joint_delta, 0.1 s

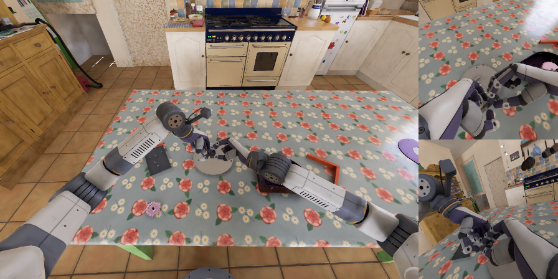R joints 31 46 -55 115 40 -18 71, 500 -14 906, 2 87 -49, 97 11 23, 3, tips 16 39 123, 23 57 125, 6 58 125, -10 43 56, -22 42 51. L joints 48 23 -48 99 62 -88 54, 497 6 886, -50 -35 -79, -86 26 43, 11, tips 18 -29 106, 18 -65 108, 6 -43 73, -10 -40 65, -21 -39 59. Torso joints 667. Base. Camera 130 0 1378, 69 0 -73, 0 -100 0

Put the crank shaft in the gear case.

R500500500500500500500497t501509496i499496499m500495498r500500500l501499500 L519501511488516487492501t501501500i500500500m500500501r500500501l500500500 B500500500
